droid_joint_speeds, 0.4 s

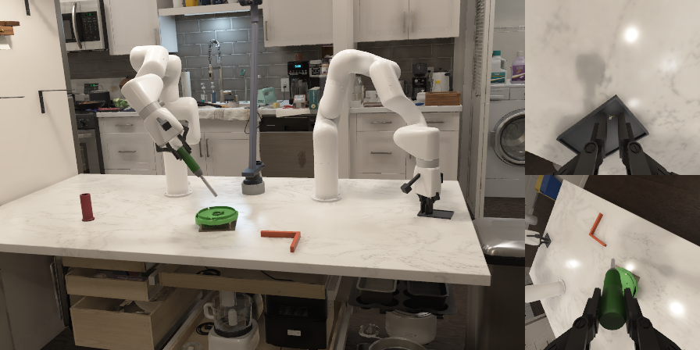R joints 15 1 1 113 41 61 -36, 526 -76 291, 1 60 -80, 55 -67 -50, 30. L joints 81 -14 -150 140 -15 28 -107, 223 713 30, 0 0 -100, -78 -63 0, 15. Camera 2055 645 603, -93 -27 -24, -27 96 -5

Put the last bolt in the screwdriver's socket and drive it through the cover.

[0.00, 0.00, 0.00, 0.00, 0.00, 0.00, 0.00, 0.77, 0.00, -0.02, -0.01, 0.00, -0.02, -0.02, 0.02, 0.83]
